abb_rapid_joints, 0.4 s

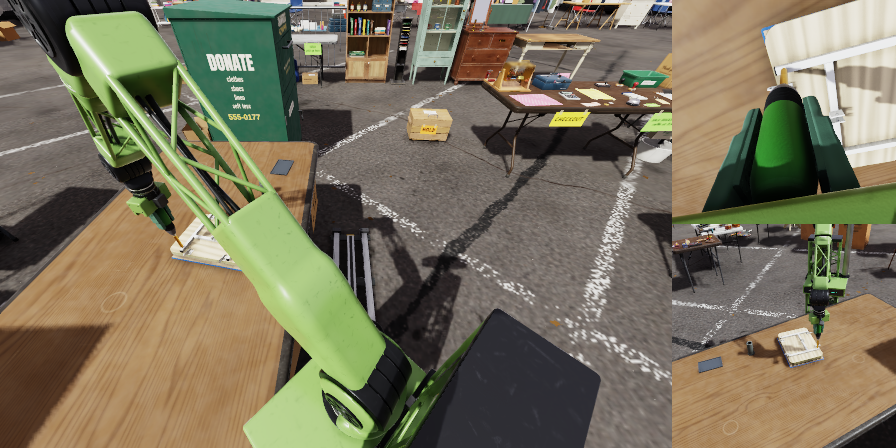R joints -9 39 103 1 38 -25, 843 127 177, 0 0 -100, 56 -83 0, 33. Torso joints 626. Base. Camera -2 138 790, 51 -49 -71, -70 -72 0
MoveAbsJ [-9.1,39.2,102.8,0.8,37.9,-25.3], vmax, fine, tool0;
g_MoveTo 32.7;
Set_torso [626.2];
Set_base [0.0,0.0,0.0];

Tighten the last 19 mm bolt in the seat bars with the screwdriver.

MoveAbsJ [-9.1,39.5,102.9,0.8,37.6,-25.4], vmax, fine, tool0;
g_MoveTo 0.4;
